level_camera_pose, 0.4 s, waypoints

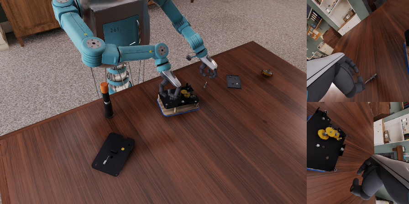R 68 791 790, -30 86 -41, 93 16 -34, 7, tips 18 31 107, 18 62 108, 7 44 74. L 312 880 1053, 0 100 0, -90 0 43, 5, tips 18 -32 107, 18 -61 108, 6 -43 74. Base. Camera 1698, 0 72 70, 100 0 0
R517698447470586459593516466007t500500500i500500500m500500500 L578720513500600500410500543005t500500500i500500500m500500500 B500500500

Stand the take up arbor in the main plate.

L578734513500600500409500542005i500500501m500500499
